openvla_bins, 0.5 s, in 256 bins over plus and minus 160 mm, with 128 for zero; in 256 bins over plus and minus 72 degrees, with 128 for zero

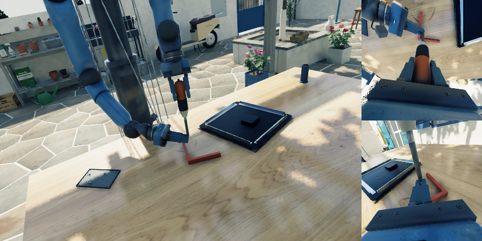R 20 73 905, 98 16 -12, -18 51 -84, 2. L 3 -88 803, 20 96 20, 98 -21 1, 39. Base. Camera 1342, -16 -86 -49

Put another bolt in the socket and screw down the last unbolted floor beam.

130 128 128 125 135 118 11 128 132 130 128 128 128 80 128 128 128
